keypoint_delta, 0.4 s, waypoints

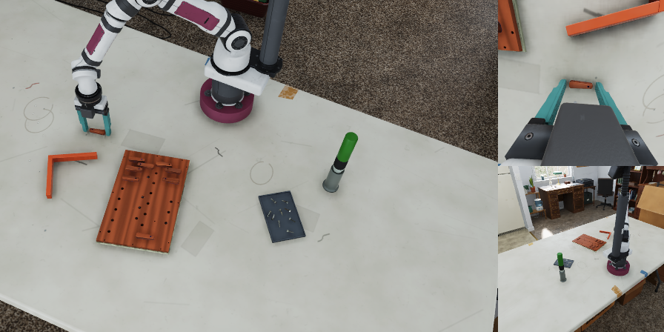R -319 1241 966, 0 100 0, -99 0 14, 58. Camera 1255, 9 82 57, 99 -11 0

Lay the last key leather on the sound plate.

R500501500460501506539501494
